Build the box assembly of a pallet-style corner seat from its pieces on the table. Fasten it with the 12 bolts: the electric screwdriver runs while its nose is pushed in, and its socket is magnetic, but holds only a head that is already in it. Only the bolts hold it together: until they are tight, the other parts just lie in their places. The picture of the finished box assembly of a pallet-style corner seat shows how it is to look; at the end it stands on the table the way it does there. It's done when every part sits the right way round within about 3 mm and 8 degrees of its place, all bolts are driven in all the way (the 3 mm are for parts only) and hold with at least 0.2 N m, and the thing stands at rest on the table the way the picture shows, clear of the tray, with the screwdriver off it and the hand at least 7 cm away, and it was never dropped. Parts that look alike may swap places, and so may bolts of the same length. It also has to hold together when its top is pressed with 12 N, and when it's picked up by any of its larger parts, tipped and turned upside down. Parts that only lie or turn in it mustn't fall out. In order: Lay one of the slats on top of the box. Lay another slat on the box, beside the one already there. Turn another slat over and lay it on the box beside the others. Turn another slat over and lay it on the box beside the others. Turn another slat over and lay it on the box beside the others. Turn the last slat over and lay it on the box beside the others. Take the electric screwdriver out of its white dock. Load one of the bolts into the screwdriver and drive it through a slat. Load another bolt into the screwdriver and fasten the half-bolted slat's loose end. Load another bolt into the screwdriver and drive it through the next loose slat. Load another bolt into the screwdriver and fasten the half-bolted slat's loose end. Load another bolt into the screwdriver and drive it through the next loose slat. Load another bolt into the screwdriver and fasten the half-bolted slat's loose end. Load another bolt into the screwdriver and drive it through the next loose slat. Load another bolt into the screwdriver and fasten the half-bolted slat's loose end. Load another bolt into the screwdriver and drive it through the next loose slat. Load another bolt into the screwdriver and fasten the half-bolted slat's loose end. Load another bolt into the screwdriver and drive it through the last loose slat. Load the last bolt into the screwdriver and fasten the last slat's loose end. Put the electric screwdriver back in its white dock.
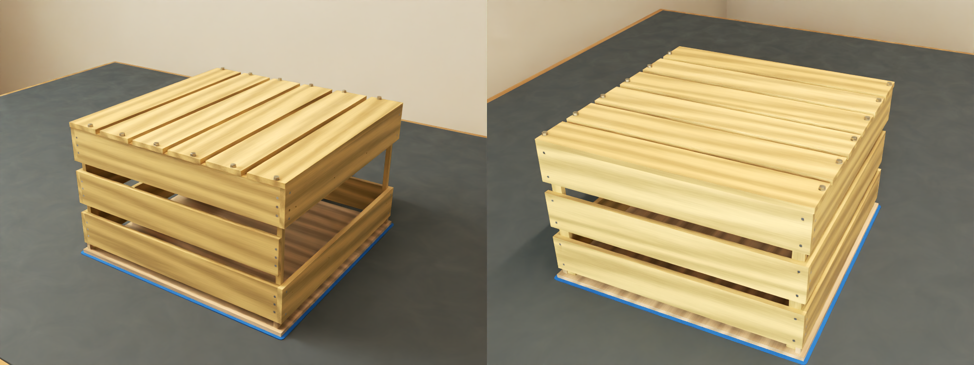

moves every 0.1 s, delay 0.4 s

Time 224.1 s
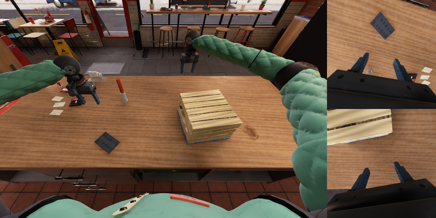C549 R541618440500600500402500479070e628568348 L401620363500600500400500499070e310571271 E500548

B493543500
B493541500
B494536500
B495534500
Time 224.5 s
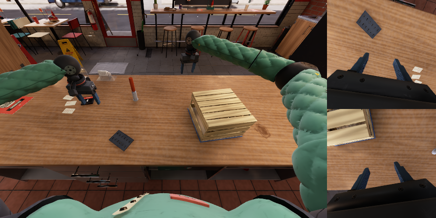C549 R541618440500600500402500479070e631568349 L401620363500600500400500499070e313571272 E500548

B495529500
B496524500
B497520500
B498515500
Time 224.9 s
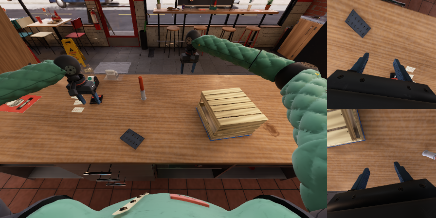C549 R541618440500600500402500479070e632568348 L401620363500600500400500499070e313571272 E500548

B498509500
hold
hold
hold
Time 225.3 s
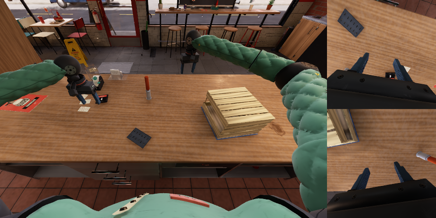C549 R541618440500600500402500479070e632568348 L401620363500600500400500499070e313571272 E500548

hold
hold
hold
hold
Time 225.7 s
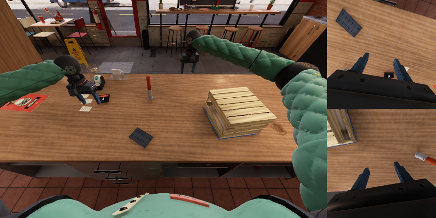C549 R542618440500600500402500479070e632568348 L401620363500600500400500499070e313571272 E500548

hold
hold
hold
hold
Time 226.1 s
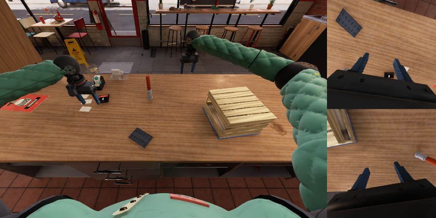C549 R541618440500600500402500479070e631568349 L400620363500600500400500499070e312571272 E500548

hold
hold
hold
hold
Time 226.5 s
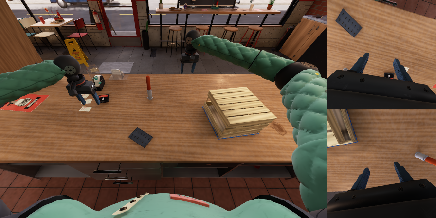C549 R541618440500600500402500479070e631568348 L401620363500600500400500499070e312571272 E500548

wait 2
E497500
E479498
E452495
E428493
E422493
E438494
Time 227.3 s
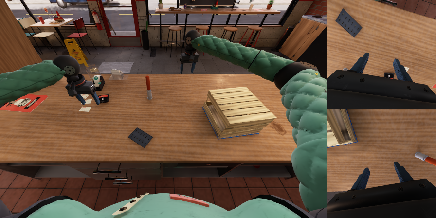C549 R539618440500600500402500478070e630568349 L400620362500600500400500498070e312571270 E500548

hold
hold
hold
hold
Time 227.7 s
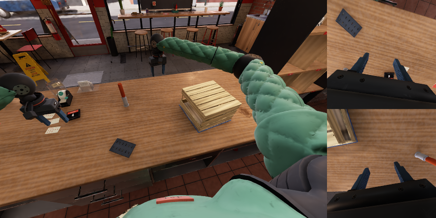C548 R489618443500600500410500456070e599569376 L372620335500600500403500475070e308571225 E486547

hold
hold
hold
hold
hold
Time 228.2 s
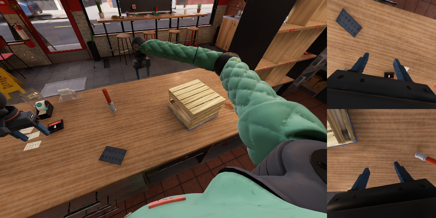C547 R463619440500600500416500445070e579569387 L359621317500600500407500463070e310571201 E479546

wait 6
R500498499
R497494498
R491490496
R480485494
R469483493500500500495
R458483492
R452486491
R449489490500500500505
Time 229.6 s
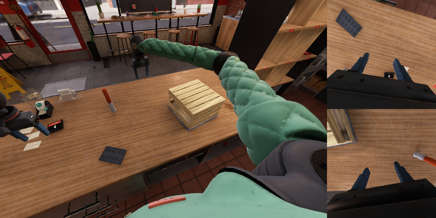C547 R459616439500600500416500445070e578568388 L359621317500600500407500463070e310571201 E479546

R448493490
R449497489
R450501489
R450505489501501501500
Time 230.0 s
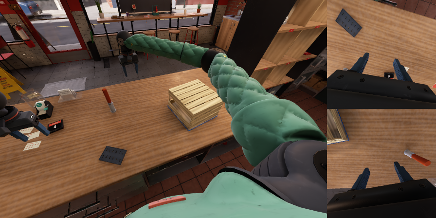C547 R441610435500600500416500445070e562565389 L359621317500600500407500463070e310571201 E479546

R452510489
R453517489
R457524490
R465533492
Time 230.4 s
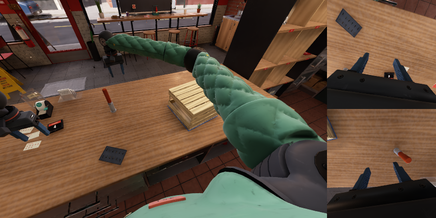C547 R418610431500600499416500445065e541564389 L360621317500600500407500463070e311571201 E479546

R472541493
R482545496
R489548497
R496546498
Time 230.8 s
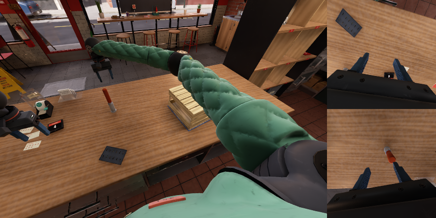C547 R399619427500600500416500446065e522566385 L360621318500600500407500463070e311571201 E479546

R499540498
R500532498
R501522499
R501513499
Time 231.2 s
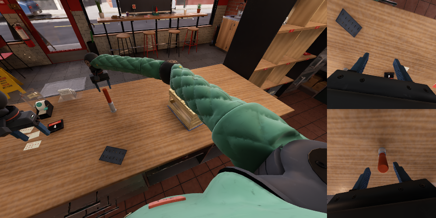C547 R391639425500600500416500446065e512575380 L360621318500600500407500463070e311571201 E479546

R502507499
hold
hold
hold
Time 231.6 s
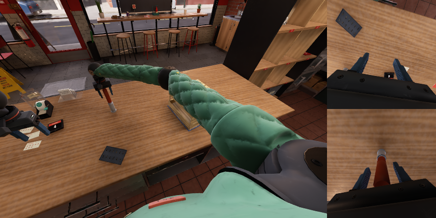C547 R391652425500600500416500446065e510582378 L360621318500600500407500463070e311571201 E479546

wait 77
R501498499500500500481 L502499499
R501500499 L505503500500501500500
R501501499 L510508501500503500500
R501503500 L517516502500506500500
R501503500 L524524503500508500460
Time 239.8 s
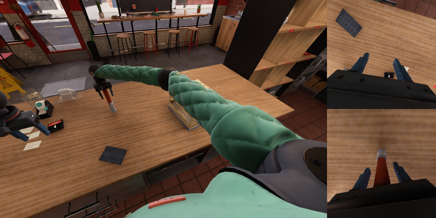C547 R391654425500600500416500446065e510583378 L360621318500600500407500463070e311571201 E479546

R501503499 L530532504500510500460
R501502499500500500460 L533536505500511500460
R501500499500500500460 L535539505501512500461
R501499499501500500490 L537541505501513500500
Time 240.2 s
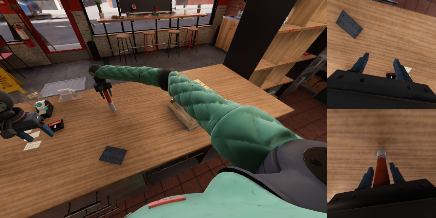C547 R390655425500600500416500446046e509584378 L364625318500600500406500467070e311574203 E479546

R501499499501500500490 L537540505500513500500e508526528
R501499499500500500490e487506493 L537541505500513500500
L535541505500512501500
L535542504500512500500
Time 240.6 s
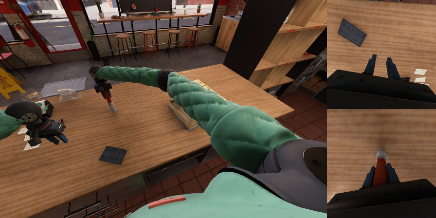C547 R390656425500600500416500446031e508584377 L377641320500600500402500483030e313583212 E479546

R501495499 L534540505501512500500e513525525
R501489499 L533542503501512500500
R501477499 L530537503501511500500
R502467499 L527535501500509500500
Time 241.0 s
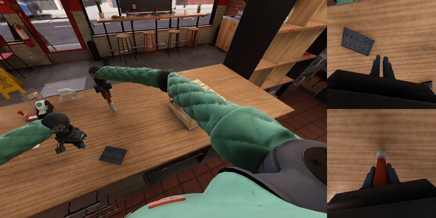C547 R390656425500600500416500446031e508585377 L392659323500600500400500501009e316594223 E479546

R502460499 L520527502500506500500
R502457499 L515521501500504500500
R501456498 L509513501501502500500
R502458499 L504507500
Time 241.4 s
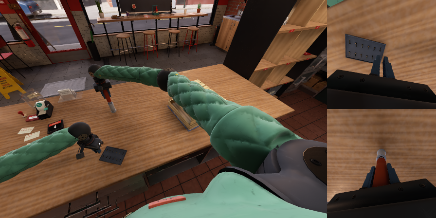C547 R390655425500600500416500446031e509583377 L404675324500600500401500517009e322606232 E479546

R506469498 L502503499
R512484497
R522491496500501502500
R531490495500502503500e529509508
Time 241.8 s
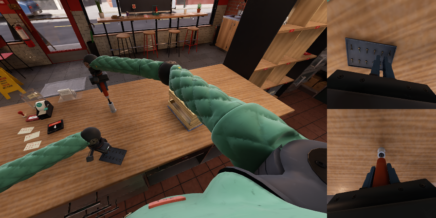C547 R390636425500600500416500446031e510575379 L411687325500600500403500525009e325612236 E479546

R541488493500504504500 L502498500
R547489490500505506500
R550489490499506507500
R549490490499506508500
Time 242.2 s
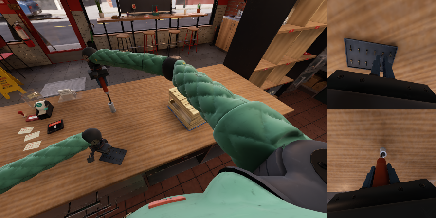C547 R395628424499600501416500446031e517571382 L412689325500600501403500525009e326613236 E479546

R550491490499506508500
R551492490499506508500
R551492491499507509500
R551493491499507509500
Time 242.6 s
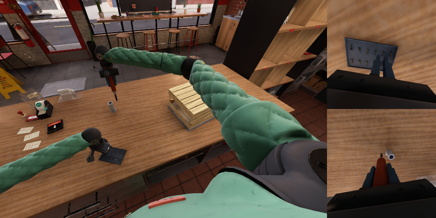C547 R413624420491600501412493452031e541574387 L411688325500600501403500525009e325612235 E479546

R553493491498506508500
R552493490498506508500
R551493490498506509500
R551493491498506509500
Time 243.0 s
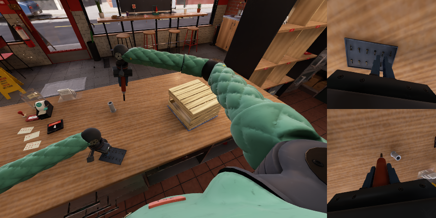C547 R433621417479598502410481461031e569577387 L411688325500600501403500525009e324612235 E479546

R552494491498507509500
R551494490498506508500
R551494490497506508500
R552494491497506509500
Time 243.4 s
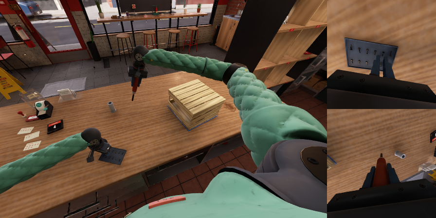C547 R454619413467594502410469470031e595580381 L411688325500600501403500525009e324612235 E479546

R550494491497506509500
R551494491497506508500
R551493490497505508500e548490464
R551493489497505509500 Le501498506
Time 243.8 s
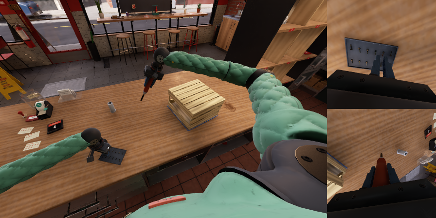C547 R476617410456590503412457479031e621581370 L410688325500600501403500525009e324612235 E479546

R548493489497505509500
R548495490497505508500
R545495491496505507500
R541494492496505507500
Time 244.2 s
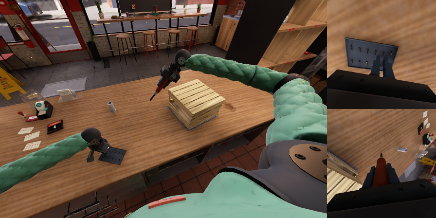C547 R498615406445583503417446489031e644578354 L410688326500600501403500525009e323612236 E479546

R533495493497503506500
R527496494498502505500
R518497496499502503500
R510498497
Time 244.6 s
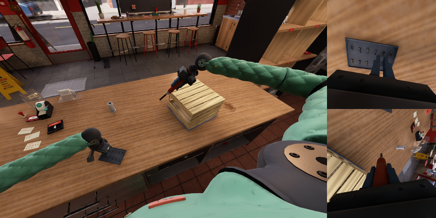C547 R518613403435576504424435498031e663571336 L410688326500600501403500525009e323612236 E479546

R503497498500500501500
R501497499
hold
hold
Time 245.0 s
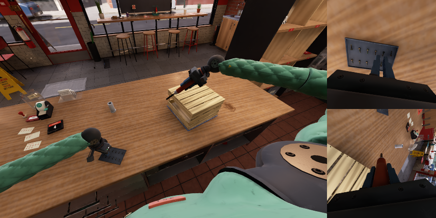C547 R530612401430571504429430504031e671565325 L410688326500600501403500525009e323612237 E479546

hold
hold
hold
hold
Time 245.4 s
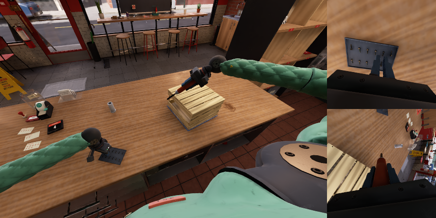C547 R531612401430571504429429504031e672564324 L410688326500600500403500525009e323612236 E479546

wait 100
L499501499500501500500
L498503499
L498505499500501500500
L498506499500501500500
L499505499500501500500
L499504499
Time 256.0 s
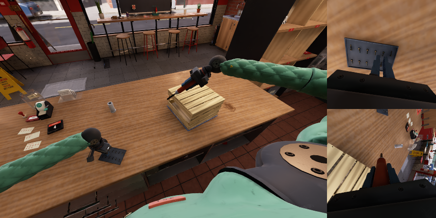C547 R531612401430571504429430504031e672564324 L410688326500600500403500526009e323612237 E479546

L499504499
L500504499
L500503499
hold
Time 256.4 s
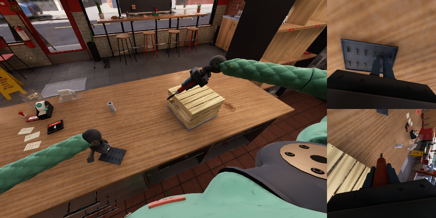C547 R531612401430571504429430504031e672564324 L409691326500600500404500527009e323613236 E479546

hold
L500501499500500500491
hold
hold
hold
